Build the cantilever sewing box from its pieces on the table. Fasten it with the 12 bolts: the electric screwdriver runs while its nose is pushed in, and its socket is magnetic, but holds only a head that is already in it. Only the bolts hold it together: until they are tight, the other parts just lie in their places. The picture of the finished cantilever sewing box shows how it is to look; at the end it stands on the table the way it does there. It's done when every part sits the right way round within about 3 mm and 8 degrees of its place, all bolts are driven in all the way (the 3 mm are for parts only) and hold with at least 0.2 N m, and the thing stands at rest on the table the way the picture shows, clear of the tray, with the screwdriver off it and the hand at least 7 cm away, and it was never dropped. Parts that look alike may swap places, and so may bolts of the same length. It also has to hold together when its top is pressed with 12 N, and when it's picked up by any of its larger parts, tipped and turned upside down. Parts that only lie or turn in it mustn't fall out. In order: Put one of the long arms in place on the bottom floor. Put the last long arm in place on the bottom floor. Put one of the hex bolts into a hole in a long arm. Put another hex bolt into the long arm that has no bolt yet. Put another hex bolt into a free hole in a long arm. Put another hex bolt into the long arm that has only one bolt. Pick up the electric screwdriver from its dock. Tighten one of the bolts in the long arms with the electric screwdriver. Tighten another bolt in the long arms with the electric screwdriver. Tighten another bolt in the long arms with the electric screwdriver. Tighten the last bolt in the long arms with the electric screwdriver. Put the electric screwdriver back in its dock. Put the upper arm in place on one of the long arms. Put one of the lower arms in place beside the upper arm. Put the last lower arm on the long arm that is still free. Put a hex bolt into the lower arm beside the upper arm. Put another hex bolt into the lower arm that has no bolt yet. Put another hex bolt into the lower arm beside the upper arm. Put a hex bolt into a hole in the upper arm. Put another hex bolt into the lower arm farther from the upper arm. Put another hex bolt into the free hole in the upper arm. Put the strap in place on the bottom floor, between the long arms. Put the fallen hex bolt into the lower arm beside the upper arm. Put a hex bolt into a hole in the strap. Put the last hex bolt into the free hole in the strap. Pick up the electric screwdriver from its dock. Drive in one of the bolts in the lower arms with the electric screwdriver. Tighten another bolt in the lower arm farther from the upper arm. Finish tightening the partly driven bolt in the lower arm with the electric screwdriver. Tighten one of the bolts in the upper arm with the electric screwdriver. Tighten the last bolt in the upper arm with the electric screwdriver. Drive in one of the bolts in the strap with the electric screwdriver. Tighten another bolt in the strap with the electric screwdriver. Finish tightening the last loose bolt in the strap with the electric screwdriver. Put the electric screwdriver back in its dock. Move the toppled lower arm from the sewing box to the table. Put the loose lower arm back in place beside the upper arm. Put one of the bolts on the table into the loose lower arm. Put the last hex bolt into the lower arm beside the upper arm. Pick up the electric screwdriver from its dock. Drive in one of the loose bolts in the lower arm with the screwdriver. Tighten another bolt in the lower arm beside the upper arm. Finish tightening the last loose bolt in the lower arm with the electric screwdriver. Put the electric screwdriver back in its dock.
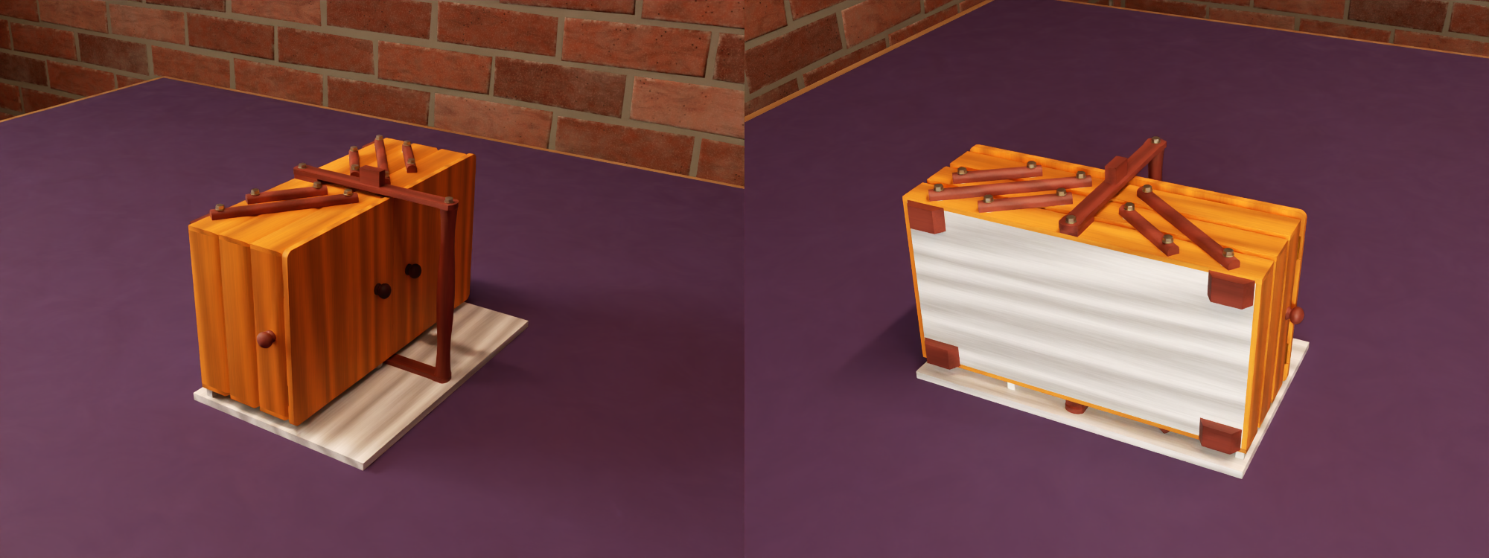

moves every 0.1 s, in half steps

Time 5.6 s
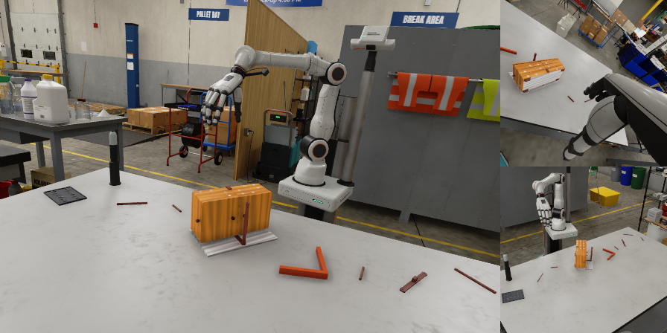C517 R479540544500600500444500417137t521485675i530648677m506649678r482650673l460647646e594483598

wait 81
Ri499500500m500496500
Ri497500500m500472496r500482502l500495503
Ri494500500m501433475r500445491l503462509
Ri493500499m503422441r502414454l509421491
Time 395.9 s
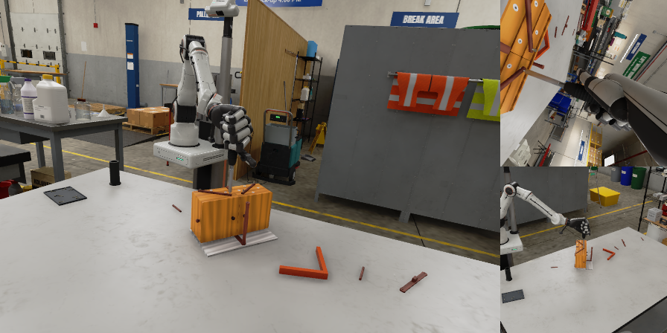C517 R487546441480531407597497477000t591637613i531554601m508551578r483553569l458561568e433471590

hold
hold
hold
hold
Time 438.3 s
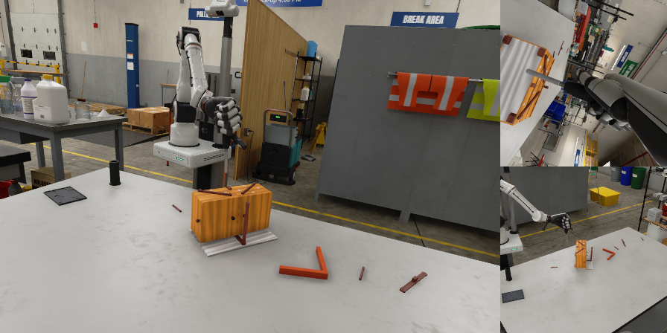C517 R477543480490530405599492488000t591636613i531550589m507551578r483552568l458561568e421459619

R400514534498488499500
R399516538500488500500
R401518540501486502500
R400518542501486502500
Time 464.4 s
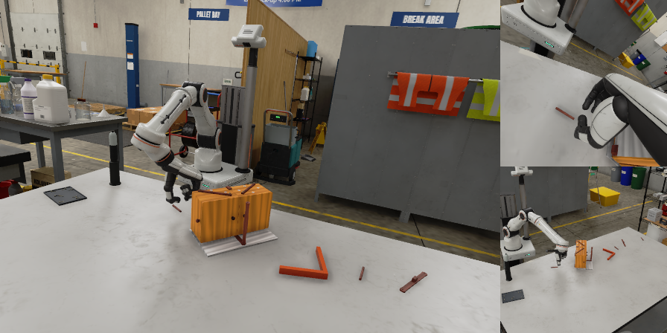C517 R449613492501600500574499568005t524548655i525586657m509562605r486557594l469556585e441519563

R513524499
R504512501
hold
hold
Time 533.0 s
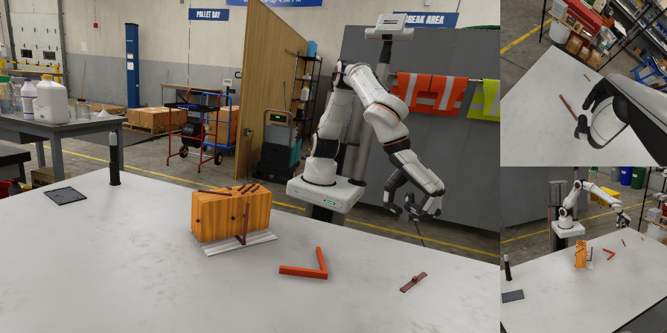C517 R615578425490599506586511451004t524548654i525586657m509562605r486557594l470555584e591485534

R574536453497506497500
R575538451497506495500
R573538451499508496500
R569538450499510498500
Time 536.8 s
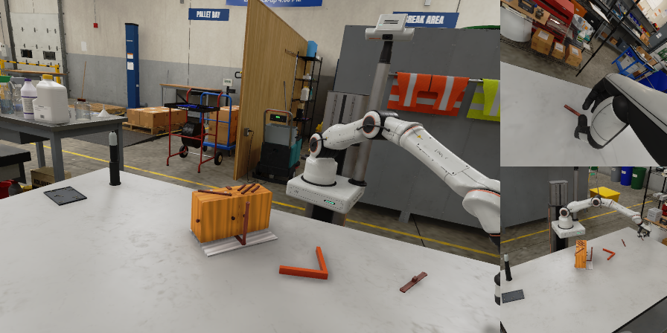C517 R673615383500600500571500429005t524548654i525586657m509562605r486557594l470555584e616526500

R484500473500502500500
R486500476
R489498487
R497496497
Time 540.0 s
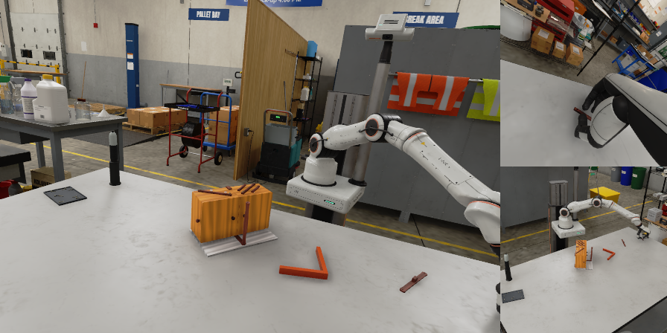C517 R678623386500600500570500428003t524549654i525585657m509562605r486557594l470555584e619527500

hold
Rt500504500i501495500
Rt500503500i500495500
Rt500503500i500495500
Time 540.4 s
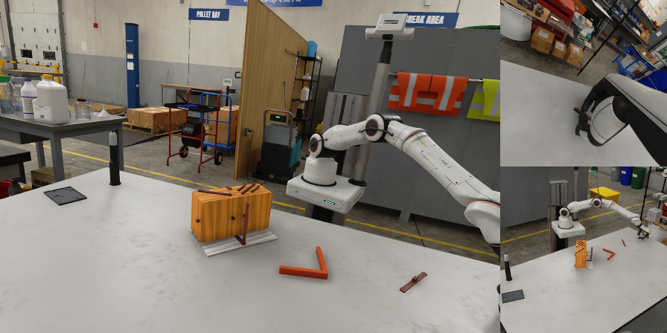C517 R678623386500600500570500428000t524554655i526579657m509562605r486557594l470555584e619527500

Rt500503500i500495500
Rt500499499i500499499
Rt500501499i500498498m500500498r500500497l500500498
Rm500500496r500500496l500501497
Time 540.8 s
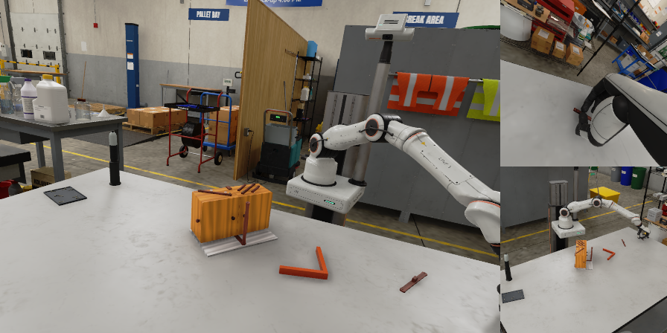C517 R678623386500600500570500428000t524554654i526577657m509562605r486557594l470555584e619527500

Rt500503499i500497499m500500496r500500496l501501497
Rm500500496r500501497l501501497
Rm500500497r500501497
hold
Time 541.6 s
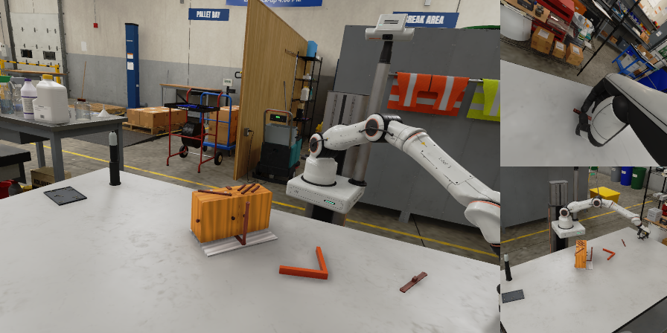C517 R678623386500600500570500428000t524554655i526577657m509562599r486558588l470557579e619527500

Rt501503499
hold
hold
hold
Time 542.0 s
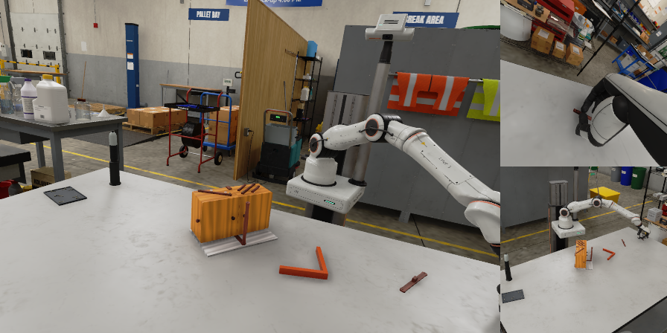C517 R678623386500600500570500428000t524554655i526577657m509562598r486558588l470557579e619527500

hold
hold
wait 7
R499488504m500500499r500501499l500500499
R499472504i501497498m500500498r500501498
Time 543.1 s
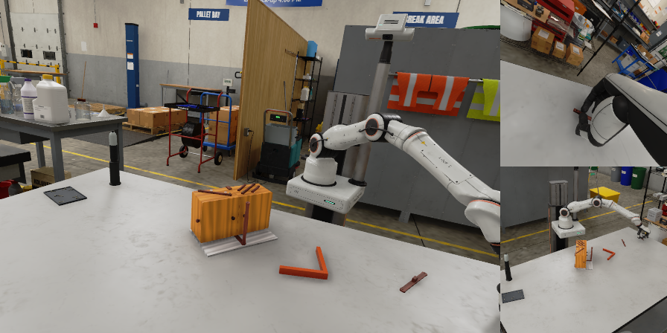C517 R678622386500600500570500428000t524554655i526577657m509562598r486558587l470557579e619527500

R486460505500498500500
R465460507501494502500r500500498l500501499
R443468512503490505500i500497499m500500499
R431470517505488505500t501504498
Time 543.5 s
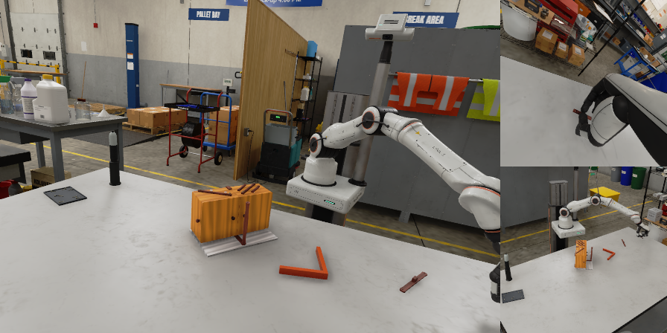C517 R669614388497600501574502432000t524553655i526577657m509562596r486558585l469558577e615521502

R422470523504484507500
R419470527504480509500
R413470531504476509500
R408470536504474509500
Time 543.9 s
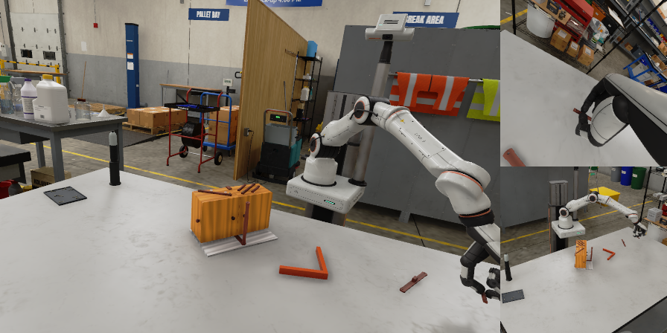C517 R651608394491600501583508445000t524554655i526577657m509562596r486558585l469558577e608514504

R408470538504474509500
R411470539503472511500
R411470539501470511500
R411470541502470509500
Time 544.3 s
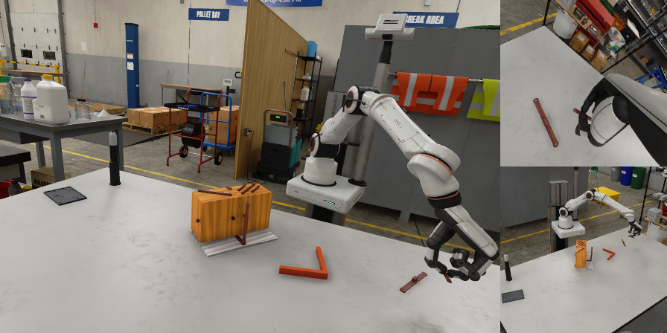C517 R631602401484599497592514464000t524554655i526577657m509562596r486558585l469558577e600506509

R411470541502470509500
R411470541502468509500
R410472543502466509500
R410474543502464509500
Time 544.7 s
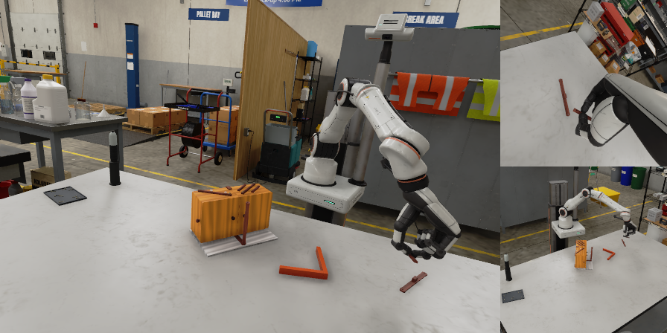C517 R611596410479598492597520488000t524554655i526577657m509562596r486558585l469558577e593500514

R412474543502464509500
R412472543502464509500
R410472543502464509500
R412476543502464509500
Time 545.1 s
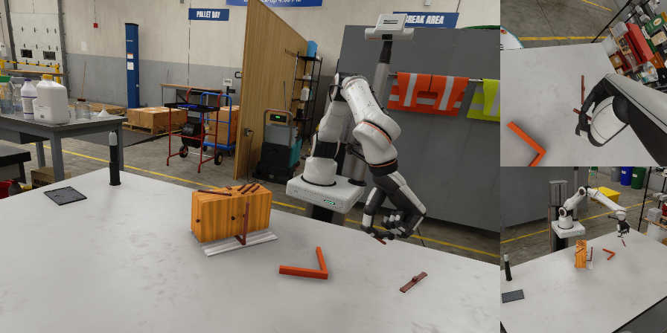C517 R592590419477596484596525515000t524554655i526577657m509562596r486558585l469558577e587496518

R417478543502464507500
R417476543502464507500
R415476542502464507500
R415478540502466507500
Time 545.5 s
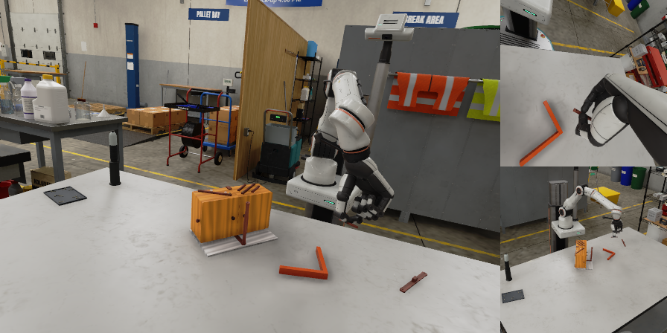C517 R574585427479595478587529540000t524554655i526577657m509562596r486558585l469558577e582494522

R414482538503464505500
R414484538505464505500
R411482539505464505500
R407478540505464505500
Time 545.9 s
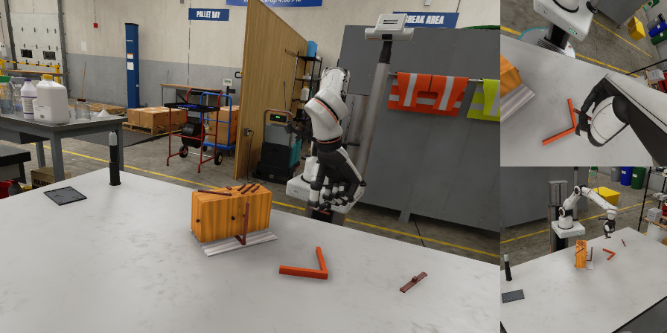C517 R555581435483595473572530563000t524554655i526577657m509562596r486558585l469558577e577493524

R405476540505466503500t500503499
R403480541507468504500
R401484540507468504500
R403486539507468504500
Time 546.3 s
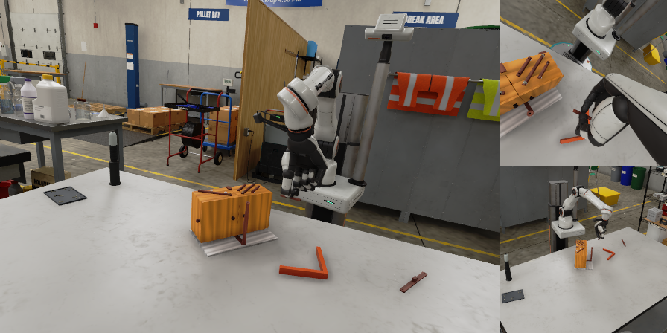C517 R534577444489596473553528580000t524554655i526577657m509562596r486558585l469558577e570494525

R401488539509470504500
R403490539510472503500
R403492539510474503500
R406494538510476503500
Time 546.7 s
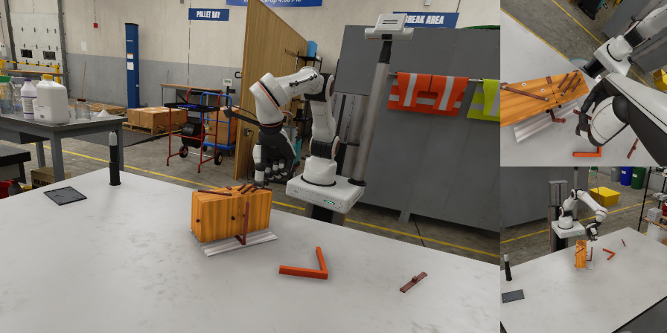C517 R516576451493597477537524590000t524554655i526577657m509562596r486558585l469558577e563498523

R407498540510478503500
R405502541508480500500
R411504539508484500500
R418510537508486502500
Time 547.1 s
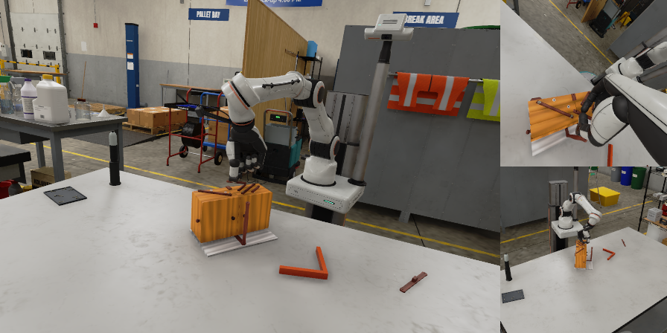C517 R494576461499599483521517596000t524554655i526577657m509562596r486558585l469558577e554505522

R432514532508488502500
R444518525506492502500
R461524517503496503500
R481530510501498502500
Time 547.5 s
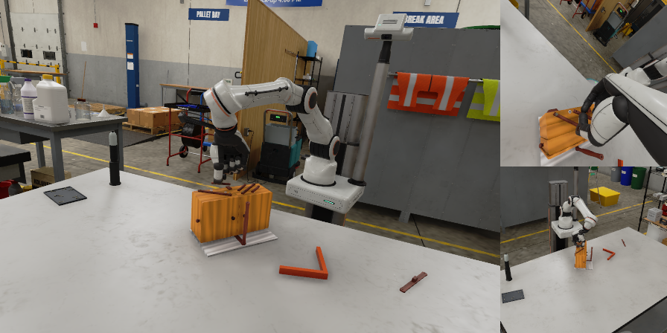C517 R483581465500599487516513598000t524554655i526577657m509562596r486558585l469558577e548510521

R495524505
hold
hold
hold
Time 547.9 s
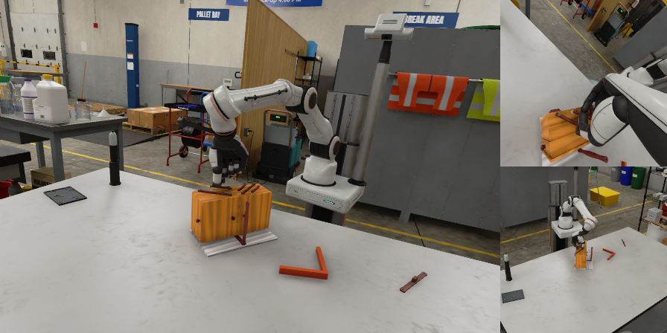C517 R483584466499599487516513598000t524554655i526577657m509562596r486558585l469558577e548511521

Rt501504498
hold
hold
hold
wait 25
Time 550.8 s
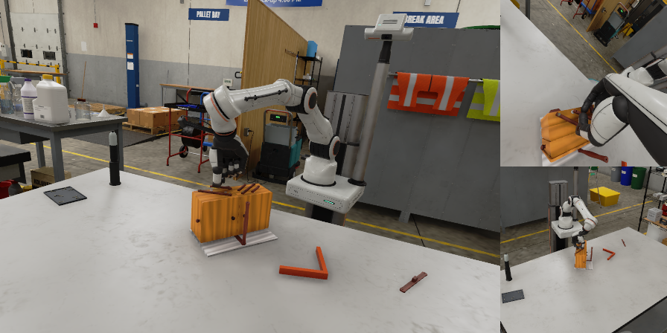C517 R483584466499599487516513598000t524554655i526577657m509562596r486558585l469558577e548511521

R500502500500502500500
R500506500500506500500
R498510501500510500500
R498510501500510500500
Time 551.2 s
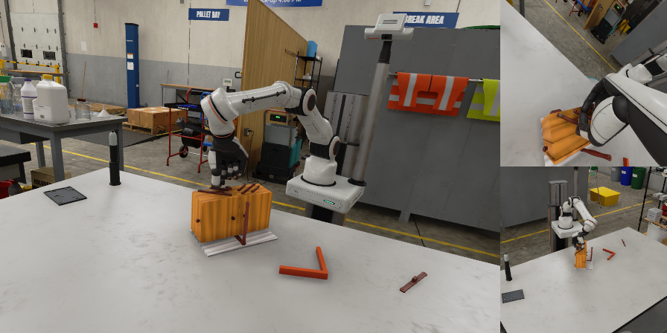C517 R482585465498599487521513597000t524554655i526577657m509562596r486558585l469558577e547512520

R498508499500506500500
R500506500
R501502502
hold
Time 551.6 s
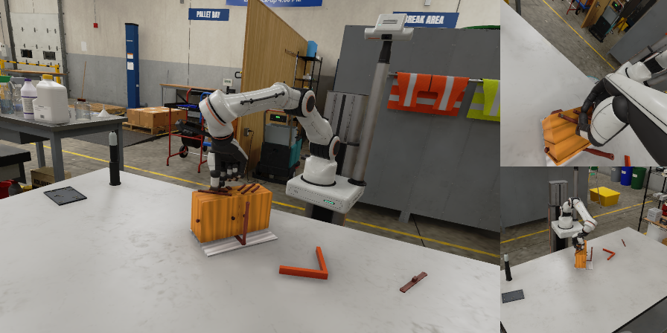C517 R482586465498599488522512597000t524553655i526576657m509562596r486558585l469558577e546514519

hold
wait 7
Rt500503499i500499500
Rt500501500
Rt500499500i500501500
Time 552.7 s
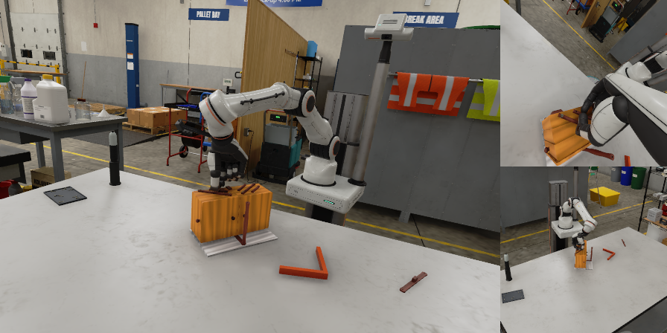C517 R482586465498599488522512597000t524553655i526576657m509562596r486558585l469558577e546513519

Rt500498500i500502500
hold
Rt500499500
Rt500501500
R499494502i499502501
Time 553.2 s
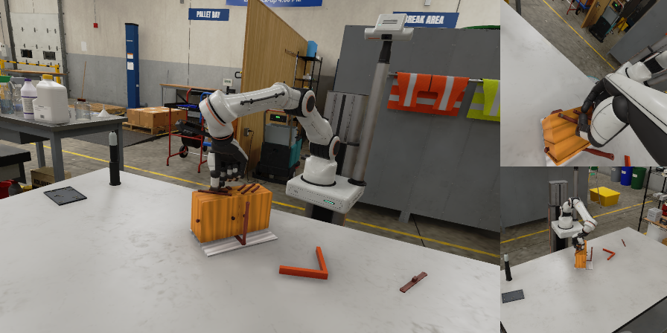C517 R482586465498599488522512597000t524552655i527577656m509562596r486558585l469558577e546513519

R502488501t500498500i499506501
R504480501t501496500i499508501m500500503r500500503l500500502
R511474499i499506500l501498504
R519474497m500500503l501498505
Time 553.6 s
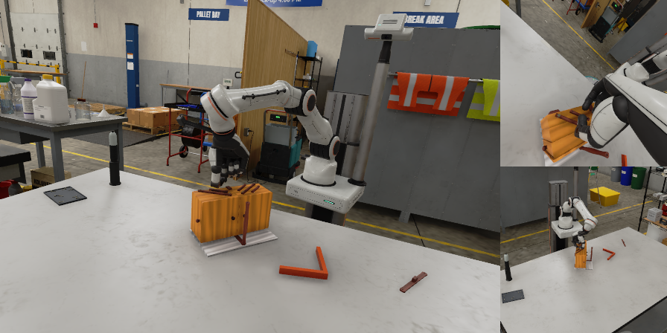C517 R484582465498599488522513597003t525549655i525585657m510562599r486558588l470556580e547513520

R528480495m499500503r500500503l501498504
R528490497m499500503r500500503l500500503
R523496498m500500503r500500503l500500502
R513498499m500500503r500500503
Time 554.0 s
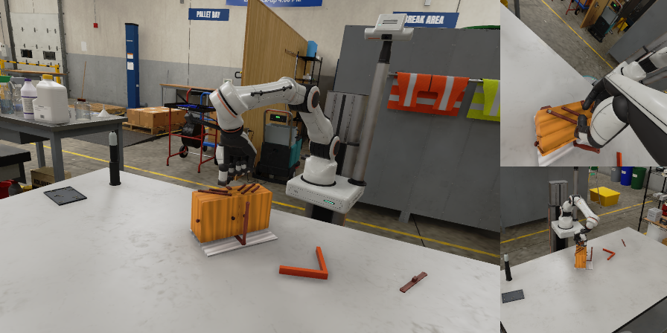C517 R489580464498599488522513597004t525548655i525586657m509561601r486558591l470556584e550509520

Rm500500503r500499502
Rm500500503r500499502
hold
hold
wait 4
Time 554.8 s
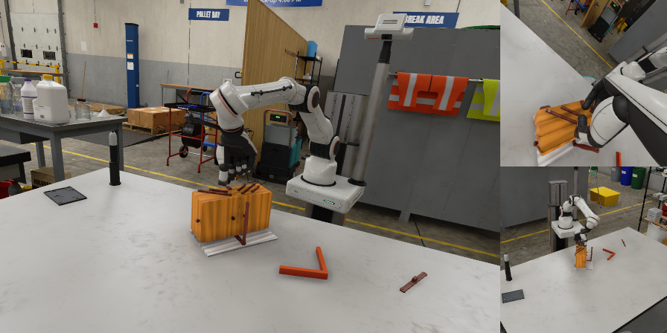C517 R489580464498599488522512597004t525548655i525586657m509561605r486557594l470555584e550509520

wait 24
R501496502
R501484502e500486500
R501470502e500470500
R501456502e500458500
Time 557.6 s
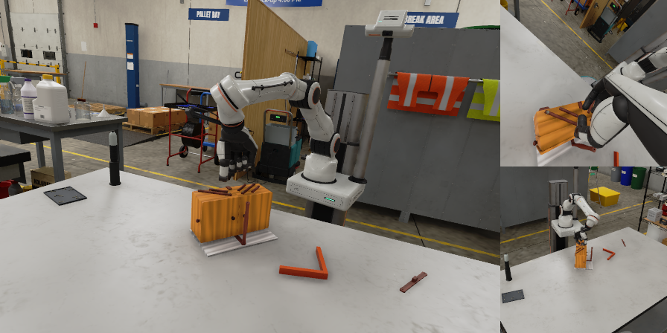C517 R489576464498599488522513597004t525548655i525586657m509561605r486557594l470555584e550506520

R501450502e498450499
R499440502e498440499
R499436502e499436498
R499436502e497430497
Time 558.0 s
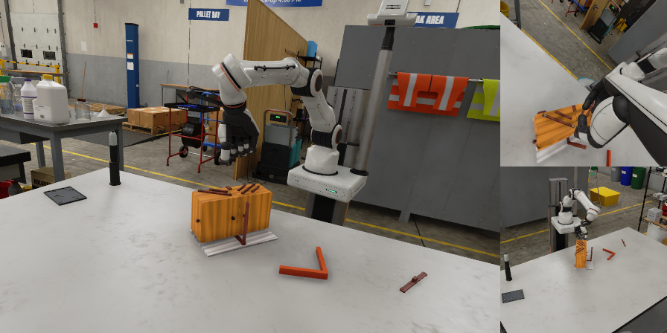C517 R489562464498599487522513597004t525548655i525586657m509561605r486557594l470555584e551495521

R500440500e495426495
R500444500e495426495
R500454500e494432492
R500466500e494442492
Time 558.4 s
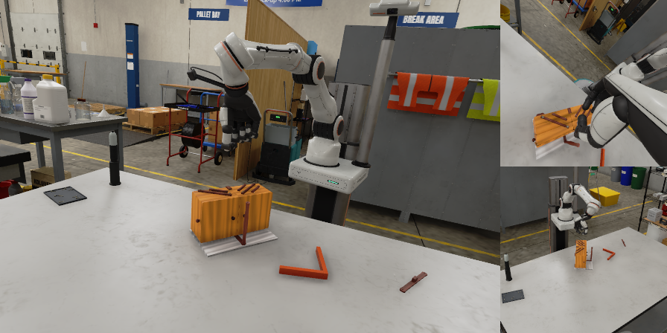C517 R489552464497599487522514597004t525548655i525586657m509561605r486557594l470555584e551485521

R500482500e494458492
Re495476495
R499500502
hold
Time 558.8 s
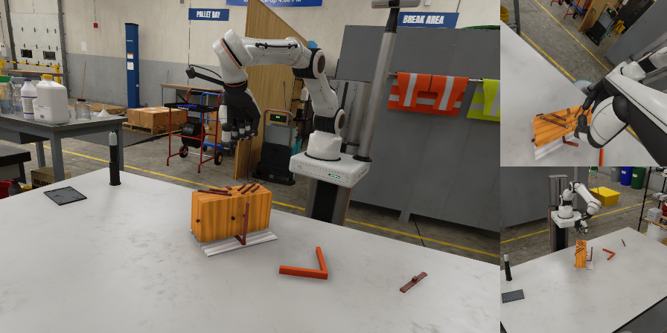C517 R489551464498599488522512597004t525548655i525586657m509561605r486557594l470555584e550479520

hold
hold
hold
hold
B501496500
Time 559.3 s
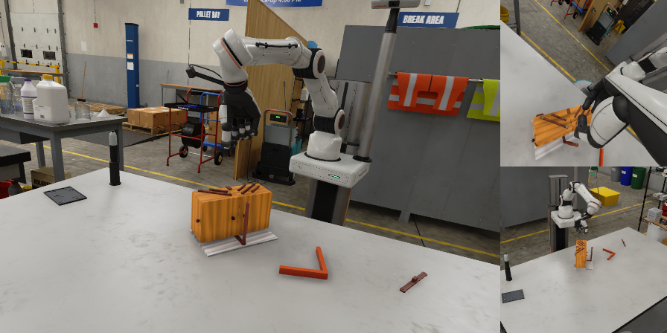C517 R489550464498599488522512597004t525548655i525586657m509561605r486557594l470555584e550479520

B503491500
B504485500
B505480500
B507475500
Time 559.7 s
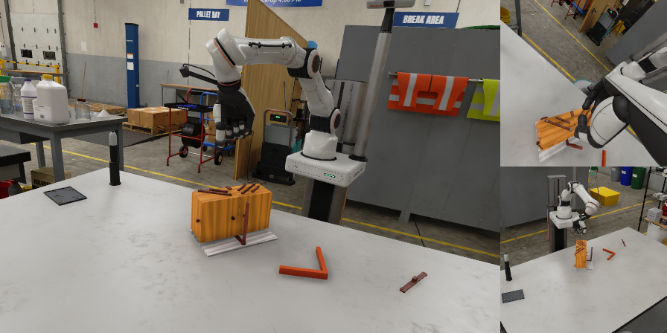C517 R483550465498599488522512597004t525548655i525586657m509561605r486557594l470555584e544479522

B509470500
B510465500
B511459500
B513455500
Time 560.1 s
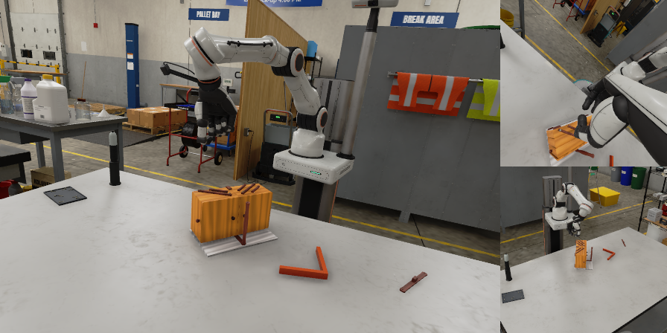C517 R468550470498599488522512597004t525548655i525586657m509561605r486557594l470555584e529479527

B514451501
B515447501
B516444500
B517440500
